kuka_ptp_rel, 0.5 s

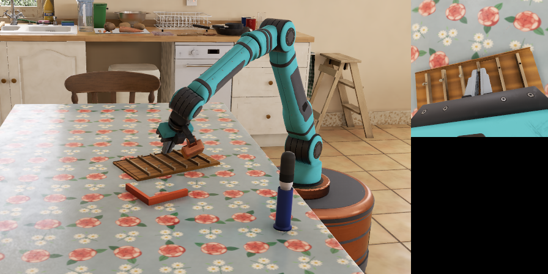R joints -10 26 87 -32 80 -63, 856 23 794, -8 -54 -84, -99 14 1, 6. Base. Camera 1953 1412 1395, -65 -70 -30, -74 67 3

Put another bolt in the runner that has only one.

PTP_REL {A1 0.03, A2 0.14, A3 -0.15, A4 -0.01, A5 0.19, A6 -0.15}
GRIP(12.2)
